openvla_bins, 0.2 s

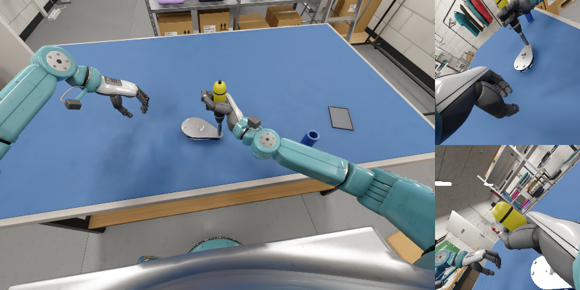R -57 -124 492, -99 -14 -2, 11 -85 52, 0, tips 36 65 102, 20 36 70, 6 36 69. L -270 -111 579, 1 53 85, -88 41 -25, 30, tips 15 -25 125, 21 -69 125, 4 -70 125. Base. Head -8 58. Camera 1296, 0 -53 -85

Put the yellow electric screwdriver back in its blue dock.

128 126 126 128 128 128 0 128 128 128 128 128 128 128 128 128 128 128 128 128 128 128 79 128 128 128 128 128 128 128 128 128 128 128 128 128 128
